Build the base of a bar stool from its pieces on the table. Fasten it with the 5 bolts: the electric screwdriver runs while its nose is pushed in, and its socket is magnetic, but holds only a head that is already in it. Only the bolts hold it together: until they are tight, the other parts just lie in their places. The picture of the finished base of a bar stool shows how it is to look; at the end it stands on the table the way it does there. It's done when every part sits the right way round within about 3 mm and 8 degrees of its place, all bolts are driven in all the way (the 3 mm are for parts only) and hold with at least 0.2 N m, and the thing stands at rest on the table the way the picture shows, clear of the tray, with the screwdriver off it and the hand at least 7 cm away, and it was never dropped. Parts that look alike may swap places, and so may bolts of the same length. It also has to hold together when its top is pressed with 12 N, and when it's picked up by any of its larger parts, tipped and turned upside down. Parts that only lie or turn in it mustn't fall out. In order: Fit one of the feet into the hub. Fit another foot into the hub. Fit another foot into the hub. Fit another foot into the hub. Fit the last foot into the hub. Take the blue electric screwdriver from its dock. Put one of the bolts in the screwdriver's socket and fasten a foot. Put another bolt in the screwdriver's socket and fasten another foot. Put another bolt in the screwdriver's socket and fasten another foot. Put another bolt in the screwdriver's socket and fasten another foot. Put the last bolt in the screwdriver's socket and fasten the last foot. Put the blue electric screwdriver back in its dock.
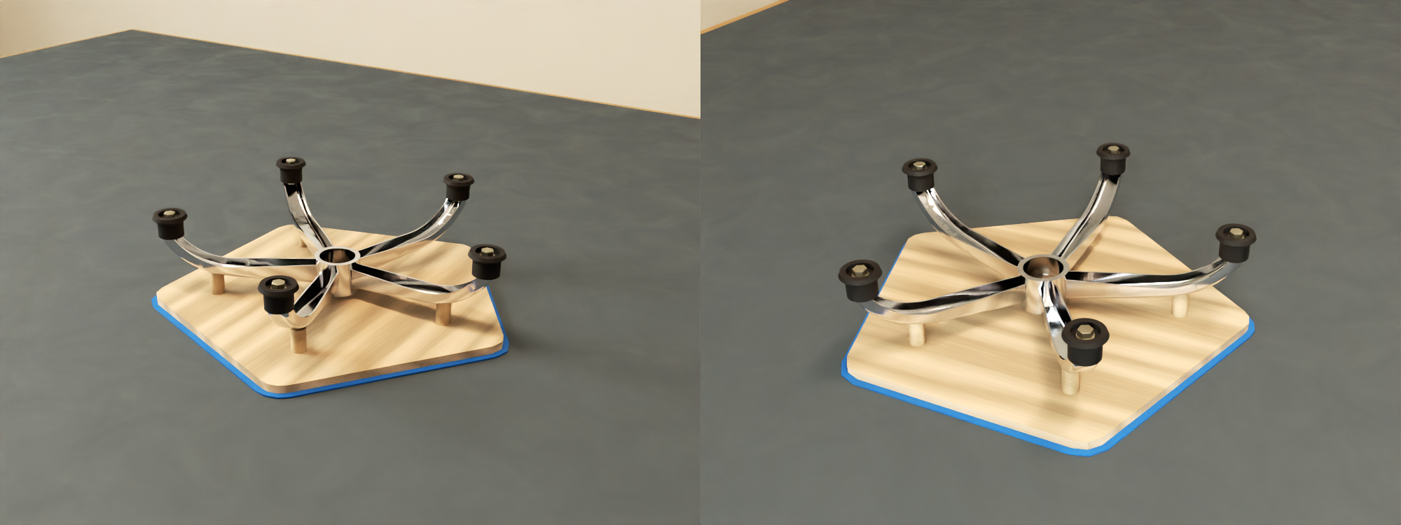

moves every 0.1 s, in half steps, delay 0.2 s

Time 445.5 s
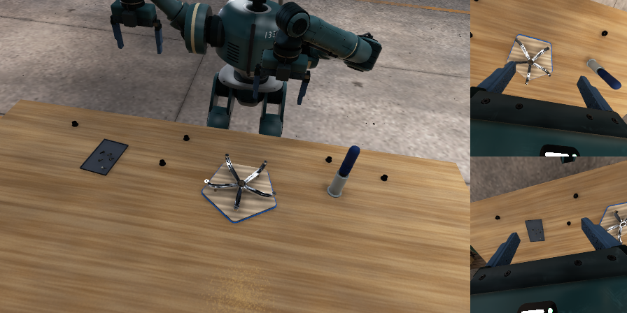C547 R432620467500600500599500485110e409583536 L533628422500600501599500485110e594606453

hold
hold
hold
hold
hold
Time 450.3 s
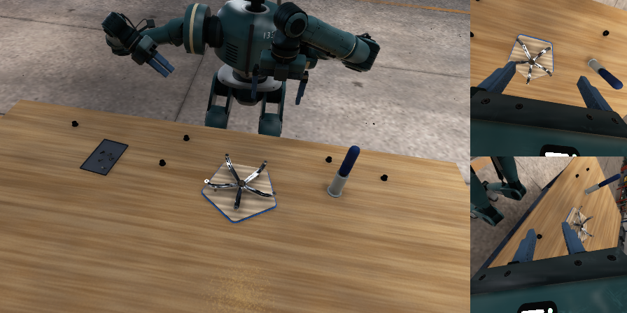C547 R452649480577561481541430441047e391659546 L533627422500600501599500485110e593606452

R525562461534560470500
R522556455538562476500
R521552450540564481500
R520550450542564487500e489478504
R516548452544560492500
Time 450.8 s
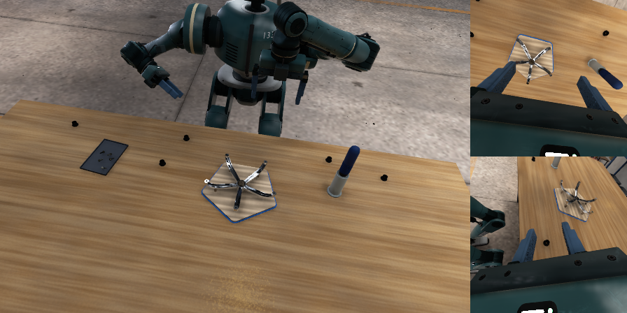C547 R459666470574548453479451415047e403679557 L533627422500600501599500485110e593606452

R514544456544554496500
R513542464539548501500e455436432
R507544472538544505500e477474423
R502544477537542506500e507526415
R502542481536538508500
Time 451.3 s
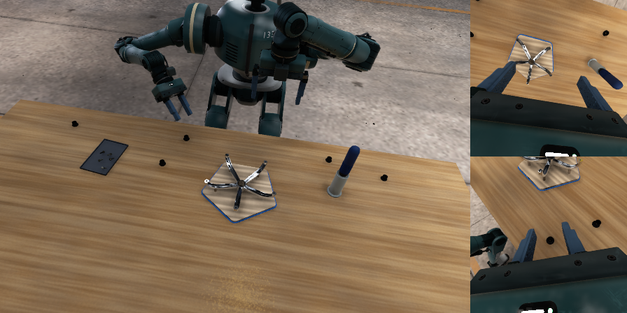C547 R464679458549566443434486426047e395667549 L533628422500600501599500485110e593606452

R505544489535536510500
R502540496531530510500
R499530497521520508500
R498520499511510505500
hold
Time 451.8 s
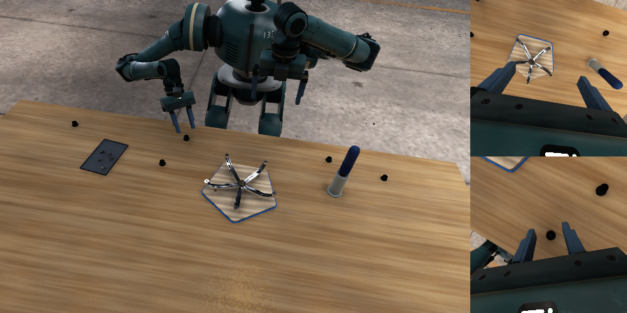C547 R465690455526585455414500449047e400675527 L533627422500600501599500485110e593606452

hold
hold
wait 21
R500502500500500500484
R499506502
R501512503
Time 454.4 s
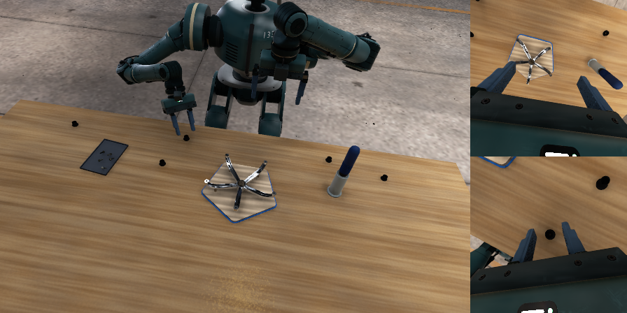C547 R465692455524587456413500451047e401677525 L533627422500600501599500485110e593606452

R503522504
R502528505
R499526502
R499522502
R500514500
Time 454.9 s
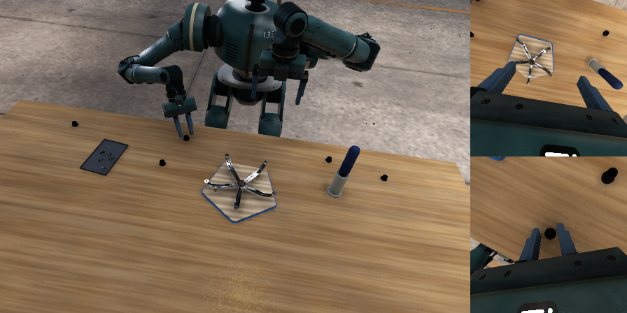C547 R465697455524587457413500451031e401678528 L533627422500600501599500485110e593606452

R501506498
R503502499
hold
R500500500
R500500500501500498470
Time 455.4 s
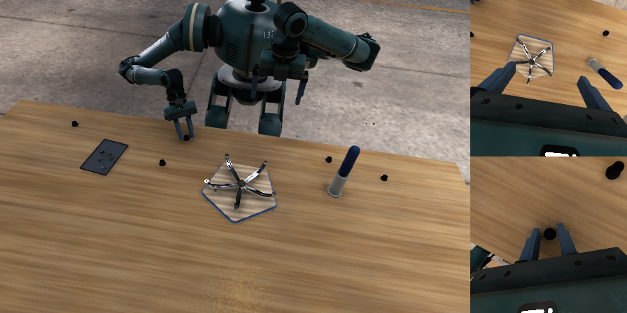C547 R465700455524587456413500451031e402678529 L533627422500600501599500485110e593606452

hold
hold
hold
hold
hold
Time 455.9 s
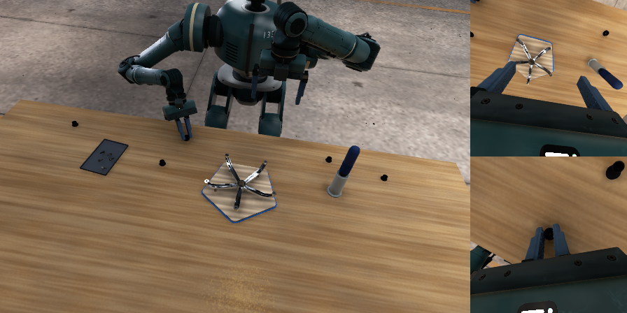C547 R465700455525587457413500451017e402678529 L533627422500600501599500485110e593606452

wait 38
R500500500
R500492500502504496500 L494502504500502504500
R500478500505508489500 L486506511501506512460e514500502
R502456496509514476500 L474512518500514524460e530500507
R504438495515522463500 L459516525501520536460e539512506
R510420489526530450500 L447520532501524545460
R513408477533536440500 L438522537497526552460
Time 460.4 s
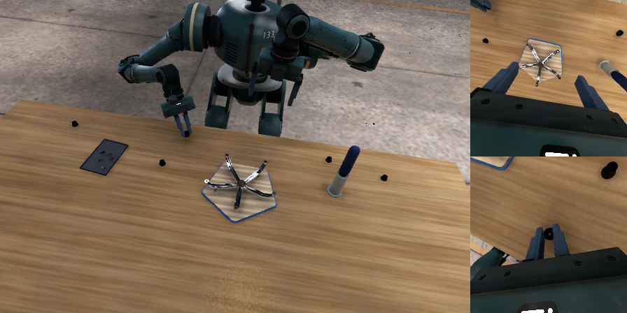C547 R465693455533585459410515459016e401678528 L528630425487599501597513478096e596606453

R518406467539536437500 L436526541494526555460
R521408461545534437500 L436526545491526556466e537580496
R523414462548530441500 L435526544489526555500
R523416462551526444500 L435524540488524554500
R524416463556524447500 L434520533485520555500
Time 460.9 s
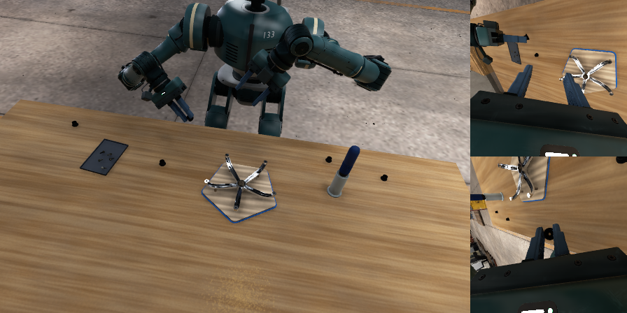C547 R470668447566569472429570504016e405678516 L511636437443582506571553455051e607621452

R528416465560520449500e535488437 L432518521484518557500
R532426471557516454500 L434512508484516552500
R530440479550512464500 L440506500484512543500
R524460487536506475500 L455506496488506530500
R516478494521504483500 L474504494494502517500
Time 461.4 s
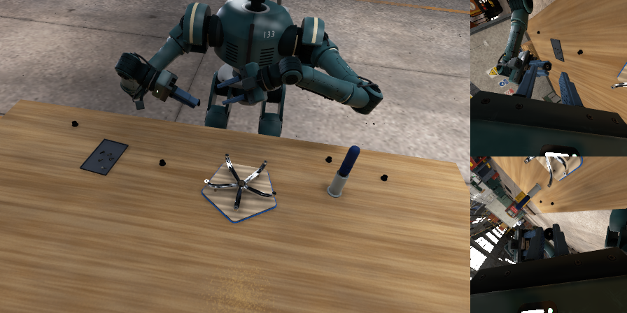C547 R477646438589543487471577556016e413675498 L493641443412546510530571436040e610643452

R509490500511502492500 L488500497
L496500498499500502500
L500500500
hold
hold
hold
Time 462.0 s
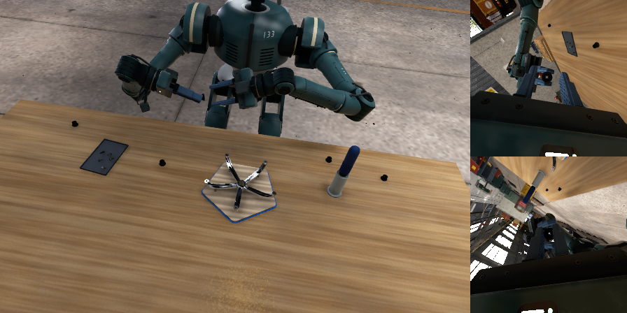C547 R480642437593535491480570568016e416674495 L488641442407536510520571433040e607650452

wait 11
L498500499500500500494
L494500495
L486500491
L480500491
L477500489
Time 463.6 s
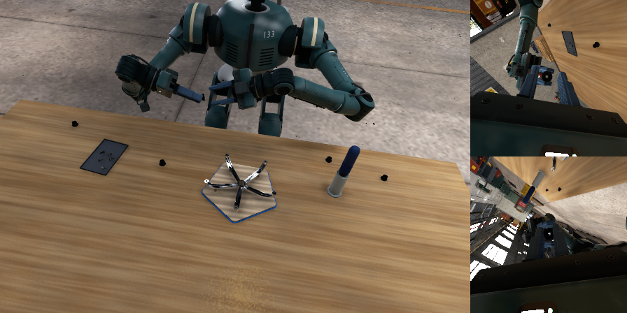C547 R480642437593535491480571568016e416674495 L487641441407536510520571433034e606650452

L477500491
L481502493
L487502496
L493500497
hold
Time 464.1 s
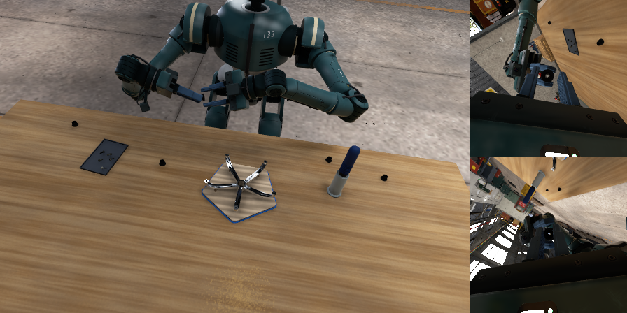C547 R480642437593535491480571568016e416674495 L481642439407536510520571433034e601650450

hold
L500500500500500500466
hold
hold
hold
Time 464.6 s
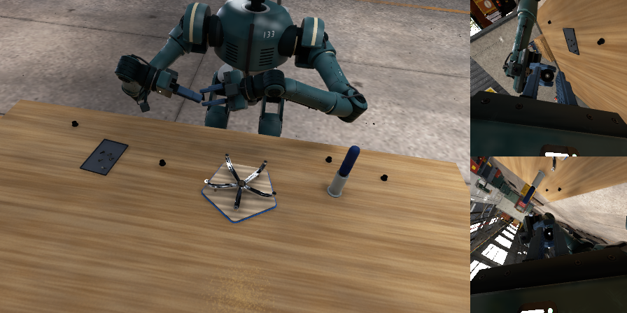C547 R480642437593535491480571568016e416674495 L481641439407536510520571433023e600650449

hold
L501502498500500500500
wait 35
R500498500498500499516
hold
hold
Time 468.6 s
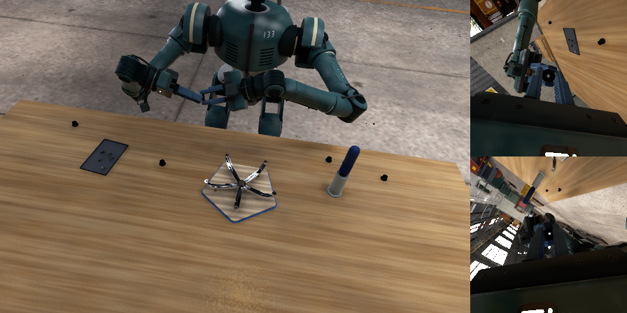C547 R480642437593535491480570568016e416674495 L481641439407536510520571433021e600650449

R500502500
R498502499
R496502498 L504500502
R492502498 L511500505503498499500
R484500497 L524504505512492494500
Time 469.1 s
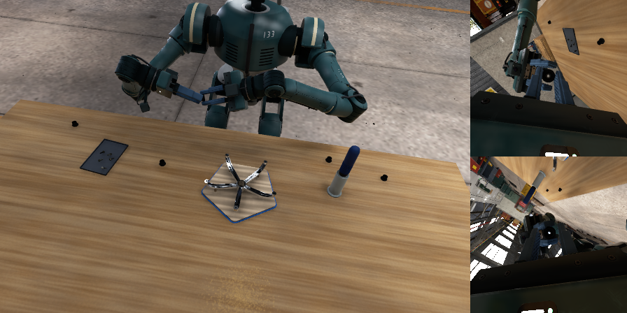C547 R480642437593535491480571567032e416675495 L481642439407536510520571433021e600650449

R476498495498500504500 L536508504524486491500
R468502489493502510500 L550516502540476486500
R462512486485504517514 L557522496552464480500
R459526485479502525500e486488507 L558526490560456477500e550464517
R458536482475502534500 L557532483563450479500
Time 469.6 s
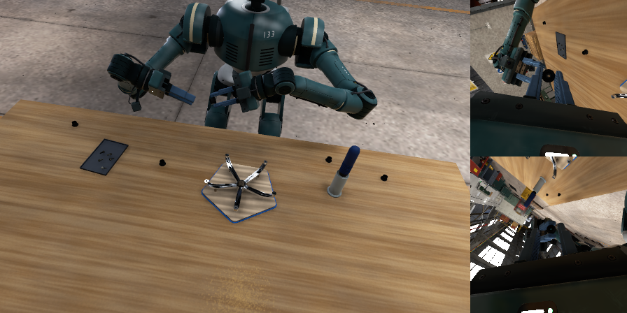C547 R474642435591539488477573565033e414673495 L491644439410543505536582455021e608648452

R460544481472504540500 L555534477564446482500
R464550483471502542500 L555534477563444484500
R464554483471500542500 L554536475561440485500
R465554481473498543500 L556538476558438485500
R465554481476496546500 L558534477557434487500
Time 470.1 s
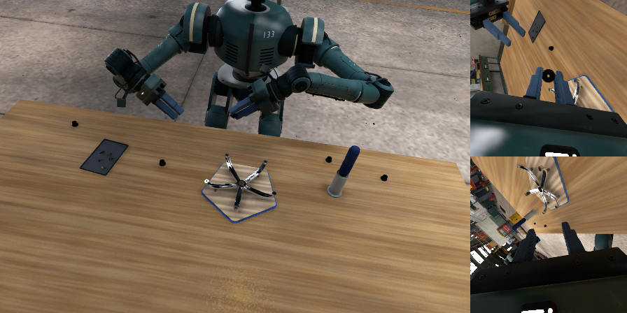C547 R463654430573563473452574546046e409669499 L506653434420560492555578530021e619640457

R464556483478496547500 L559530479553432490500e525480518
R465556485479496548500e490500515 L556532480550430493500
R468558489482494547500 L556538480547426494500e519490516
R471558486486494549500e493506506 L555542477544424496500
R473554487486494549500 L555540477540422499500e516492512
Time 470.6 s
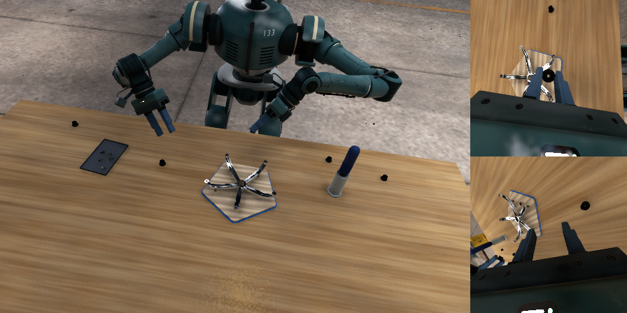C547 R453670426541582460421554529046e405667504 L522663428437575480521541589021e626637462

R477562491490492548500 L550548479538422500500
R479556492490492548500 L542546482532424502500
R487554494493494543500 L530552488528430502500
R495546496497494534500 L519548493521442503500
R499534497498496523500 L508534497514460502500
